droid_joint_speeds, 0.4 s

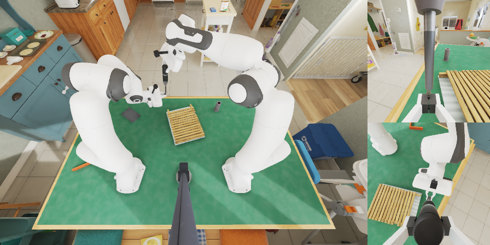R joints 21 28 16 77 27 73 -92, 597 116 1154, -25 50 -83, 87 50 3, 36. L joints 19 26 -16 131 108 81 25, 588 152 919, 26 -96 -14, -97 -26 0, 1. Head 0 60. Camera -93 0 1656, 50 0 -87, 0 -100 0

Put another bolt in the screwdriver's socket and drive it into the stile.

[-0.01, -0.01, 0.00, -0.04, -0.01, 0.05, 0.02, 0.67, 0.00, 0.01, 0.00, -0.01, 0.00, 0.00, 0.00, 1.00, 0.00, 0.00]
